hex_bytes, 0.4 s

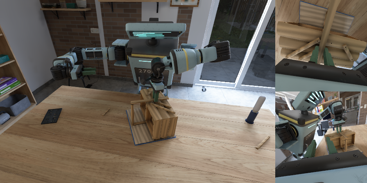R -270 389 836, 99 1 14, 14 0 -99, 34. L 103 511 716, 0 100 1, -23 0 97, 18. Base. Camera 1468, 0 54 84, 100 0 0

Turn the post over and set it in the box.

800800800800800800B0180381C81A800800800E17800800800
